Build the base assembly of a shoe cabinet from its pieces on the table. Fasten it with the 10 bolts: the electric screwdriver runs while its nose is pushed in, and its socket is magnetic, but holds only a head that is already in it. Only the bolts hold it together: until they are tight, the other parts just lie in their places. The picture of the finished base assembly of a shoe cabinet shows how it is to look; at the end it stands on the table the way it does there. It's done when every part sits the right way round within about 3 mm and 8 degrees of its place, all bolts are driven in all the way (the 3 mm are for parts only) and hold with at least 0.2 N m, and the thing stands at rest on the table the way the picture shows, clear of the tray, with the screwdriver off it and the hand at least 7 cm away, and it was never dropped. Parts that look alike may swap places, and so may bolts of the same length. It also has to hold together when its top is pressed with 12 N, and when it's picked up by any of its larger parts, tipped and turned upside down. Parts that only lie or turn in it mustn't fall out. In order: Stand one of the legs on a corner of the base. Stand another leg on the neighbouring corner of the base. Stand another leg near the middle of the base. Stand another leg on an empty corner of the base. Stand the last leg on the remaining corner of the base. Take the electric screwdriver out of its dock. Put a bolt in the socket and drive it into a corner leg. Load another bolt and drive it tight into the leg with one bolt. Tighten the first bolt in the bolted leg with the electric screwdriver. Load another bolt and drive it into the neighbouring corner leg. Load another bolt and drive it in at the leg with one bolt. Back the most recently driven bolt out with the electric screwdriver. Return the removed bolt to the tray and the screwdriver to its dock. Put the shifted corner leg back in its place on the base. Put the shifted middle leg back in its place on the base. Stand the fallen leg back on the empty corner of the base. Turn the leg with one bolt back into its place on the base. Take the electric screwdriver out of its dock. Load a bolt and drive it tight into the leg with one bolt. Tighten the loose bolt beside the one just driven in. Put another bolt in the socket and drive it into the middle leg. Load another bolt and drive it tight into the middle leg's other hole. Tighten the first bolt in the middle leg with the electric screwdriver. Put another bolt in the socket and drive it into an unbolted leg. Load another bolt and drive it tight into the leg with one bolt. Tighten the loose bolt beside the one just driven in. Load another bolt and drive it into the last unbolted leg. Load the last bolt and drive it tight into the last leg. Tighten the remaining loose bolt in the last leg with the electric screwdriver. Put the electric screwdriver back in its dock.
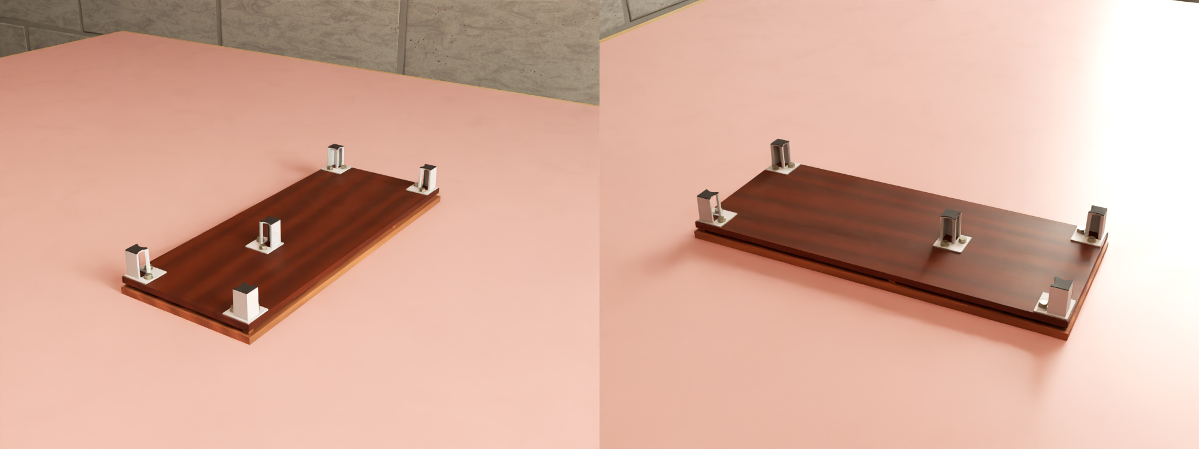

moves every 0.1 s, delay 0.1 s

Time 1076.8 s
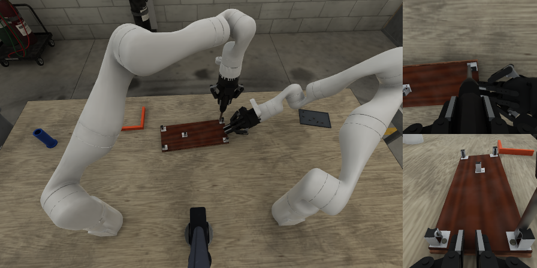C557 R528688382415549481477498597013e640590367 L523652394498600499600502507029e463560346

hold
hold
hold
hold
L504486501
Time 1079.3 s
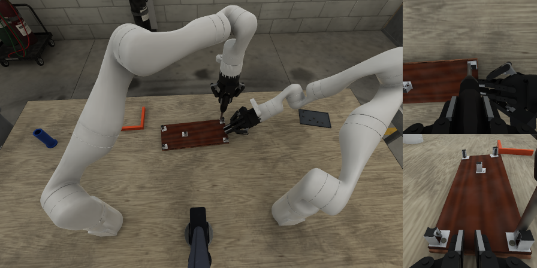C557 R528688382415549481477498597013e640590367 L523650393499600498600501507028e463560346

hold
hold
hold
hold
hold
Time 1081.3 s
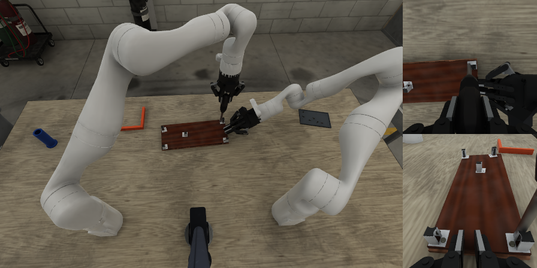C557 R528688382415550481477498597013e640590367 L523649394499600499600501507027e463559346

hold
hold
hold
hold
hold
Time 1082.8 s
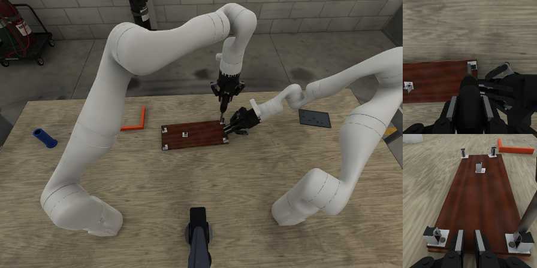C557 R528688382415550481477498597013e640591368 L523649394499600499600501507028e463559346

hold
hold
hold
hold
hold
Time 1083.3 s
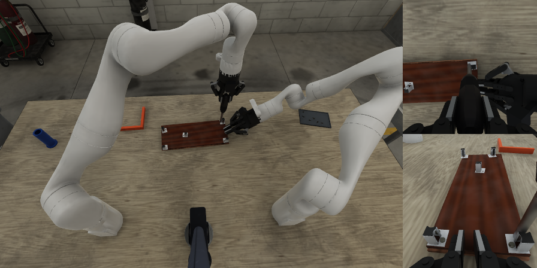C557 R528689382415550481477498597012e640591368 L523649394499600499600501507028e463559346

hold
hold
hold
hold
hold
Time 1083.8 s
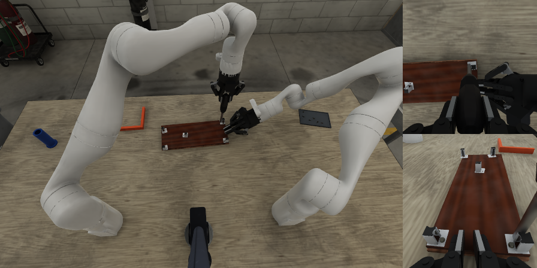C557 R528689382415550481477499597012e640591368 L523649394500600499600500507028e463559346

hold
hold
hold
hold
hold
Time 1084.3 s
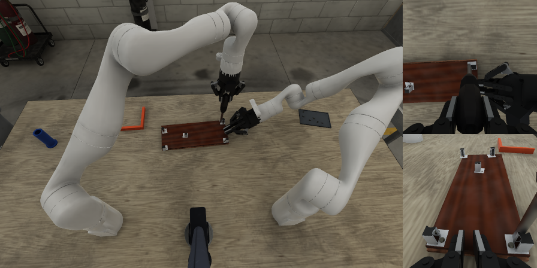C557 R528689382416550481477499597012e639591368 L523648394500600500600500507028e463559346

hold
hold
hold
hold
hold
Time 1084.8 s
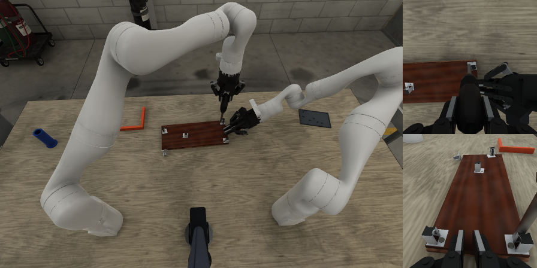C557 R528689382416550481477499597012e639591368 L523648394500600499600500507028e463559346

hold
hold
hold
hold
hold
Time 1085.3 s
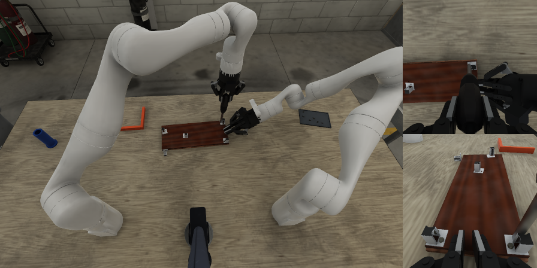C557 R528689382416550481477499597012e639591368 L523648394500600499600500507027e463559346

hold
hold
hold
hold
hold
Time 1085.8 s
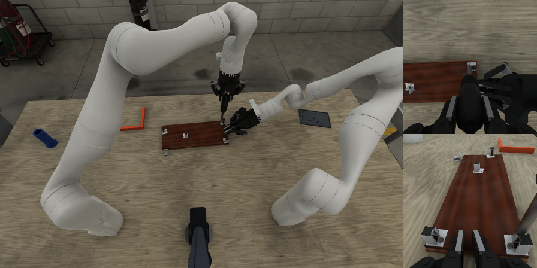C557 R528689382416550481477499597012e639591368 L523648394500600500600500507028e463559346

hold
hold
L502502499
L501501499
L501502499
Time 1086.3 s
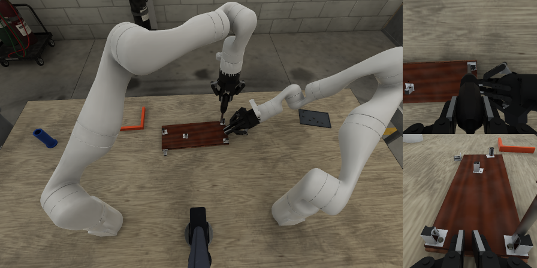C557 R528689382416550481477499597012e639591368 L523648394500600499600500507028e463559346

L501502499
hold
hold
hold
hold
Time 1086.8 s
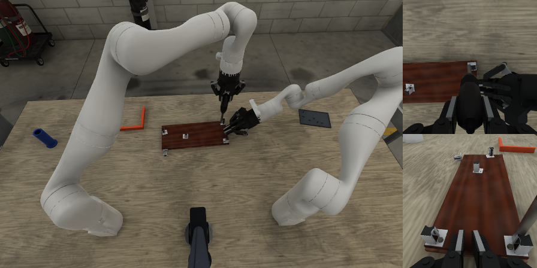C557 R528689382416550481477499597012e639591368 L523648394500600500600500507028e463558346

hold
hold
hold
hold
L501502499
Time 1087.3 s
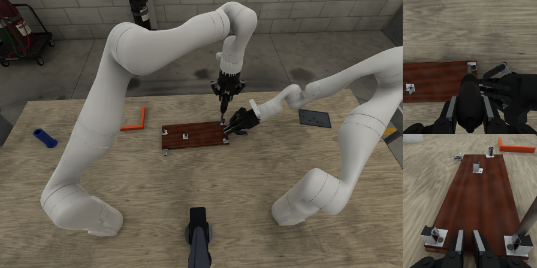C557 R528689382416550481477499597012e639591368 L523648394500600500600500507028e463559346

hold
hold
hold
hold
hold
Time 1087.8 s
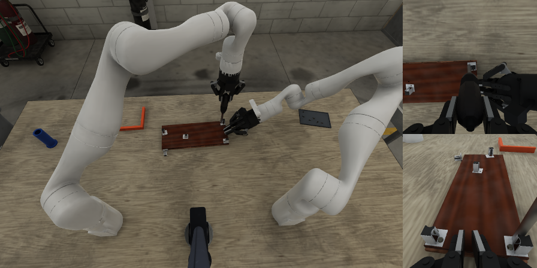C557 R528689382416550480477499597012e639591368 L523648394500600500600500507028e463559346

hold
hold
hold
hold
hold
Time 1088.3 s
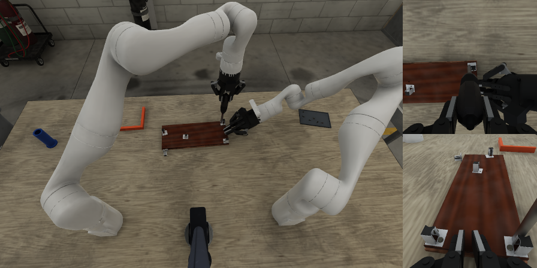C557 R528689382416550480477499597012e639591368 L523648394500600500600500507028e463559345

hold
hold
hold
hold
hold
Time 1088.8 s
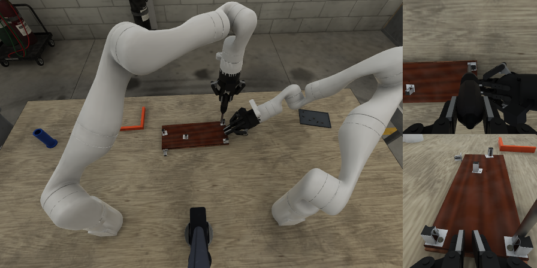C557 R528689382416550480477499597012e639591368 L523648394500600500600500507028e463559346

hold
hold
hold
hold
hold
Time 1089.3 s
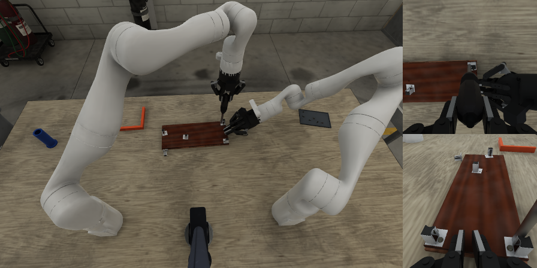C557 R528689382416550480477499597012e639591368 L523648394500600500600500507028e463559346

hold
hold
hold
hold
hold
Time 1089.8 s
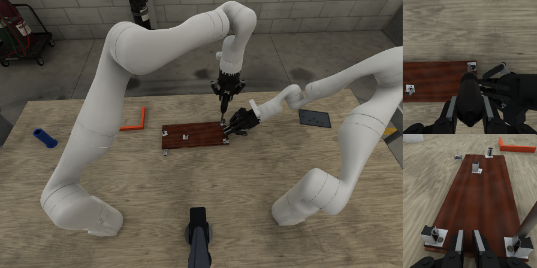C557 R528689382416550480477499597012e639591368 L523648394501600500600499507028e462558346

hold
hold
hold
hold
hold
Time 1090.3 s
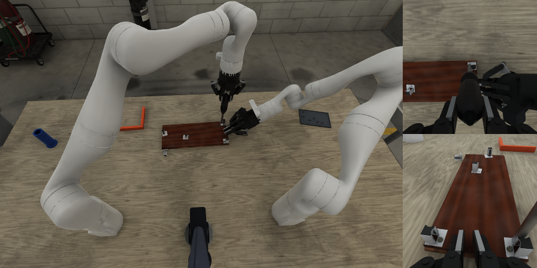C557 R528689382416550480477499597012e639591368 L524648394501600500600499507028e462559346

hold
hold
L501503499
hold
hold
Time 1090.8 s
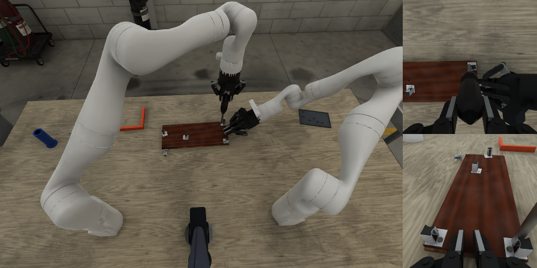C557 R528690382416550480477499597012e639591368 L524648394501600500600499507028e463559346

hold
hold
hold
hold
hold
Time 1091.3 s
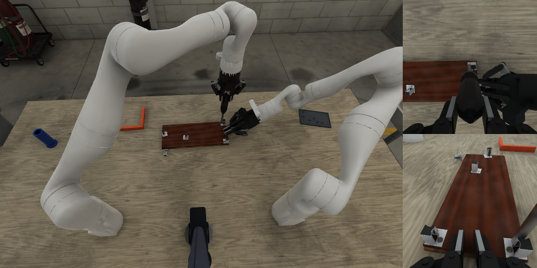C557 R528690382416550481477499597012e639591368 L524648394500600500600500507028e463559346

L500503499
L500503499
hold
hold
hold
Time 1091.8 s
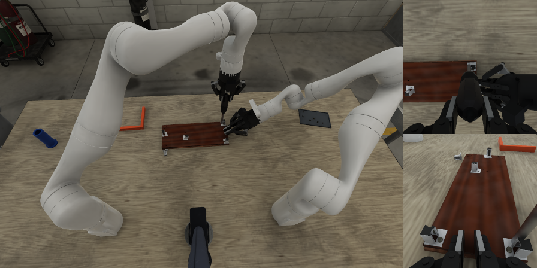C557 R528690382416550481477499597013e639591368 L524648394501600500600499507028e462559346

hold
hold
L500503499
L500503499
hold
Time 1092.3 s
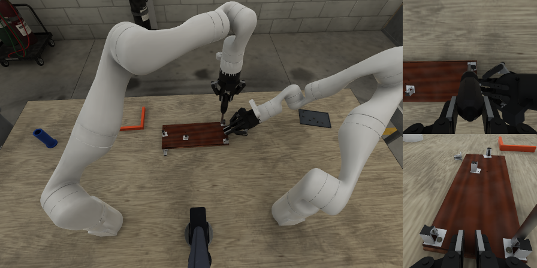C557 R528690382416550481477499597013e639591368 L524648394501600500600499507028e463559346

hold
hold
hold
hold
hold
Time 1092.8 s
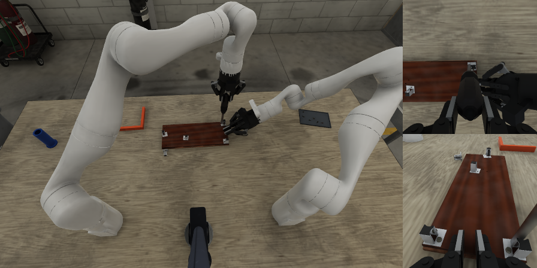C557 R528690382416550481477499597013e639591368 L524648394501600500600499507028e462559346

hold
hold
hold
hold
hold
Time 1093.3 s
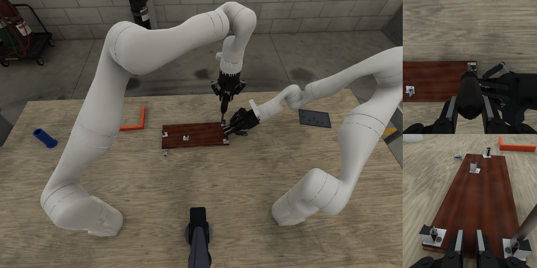C557 R528690382416550481477499597013e639591368 L524648394501600500600499507028e462558346

hold
hold
hold
hold
hold
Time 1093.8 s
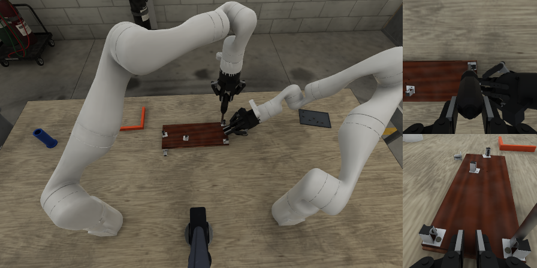C557 R528690382416550481477499597013e639591368 L524648394501600500600499507028e462558346

hold
hold
hold
hold
hold
